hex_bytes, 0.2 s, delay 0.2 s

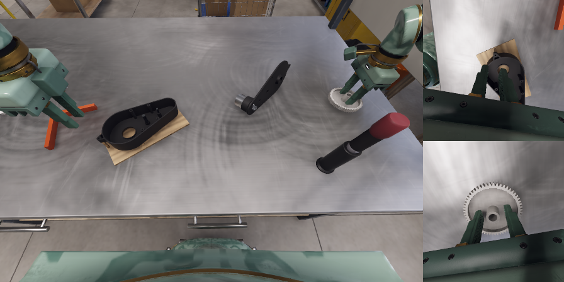R 444 390 395, 0 100 1, 1 -1 100, 38. L -299 282 221, 1 100 0, 1 0 100, 20. Base. Head 0 60. Camera 1194, 0 87 50, 100 0 0

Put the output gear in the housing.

8007FB7FD800800800FFF800800800800800800D1B800800800800800
